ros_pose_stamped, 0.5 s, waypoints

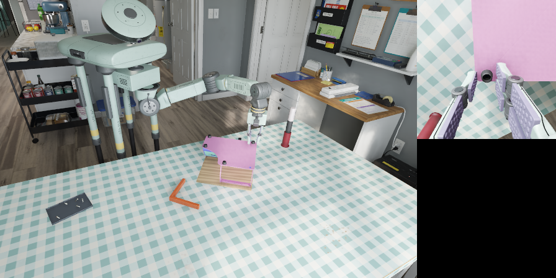R 805 112 145, 0 0 -100, -93 -37 0, 28. Base. Camera 1198 -884 777, -47 71 -52, 83 56 3
pose: {position: {x: 0.8053, y: 0.1119, z: 0.1446}, orientation: {x: -0.828, y: 0.560, z: 0.000, w: 0.000}}
gripper: {position: 0.0282}
base: {forward: 0.0000, left: 0.0000, turn_left: 0.000}

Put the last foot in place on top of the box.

pose: {position: {x: 0.7742, y: 0.1460, z: 0.1628}, orientation: {x: -0.834, y: 0.547, z: -0.044, w: -0.053}}
base: {forward: 0.0001, left: 0.0002, turn_left: 0.000}
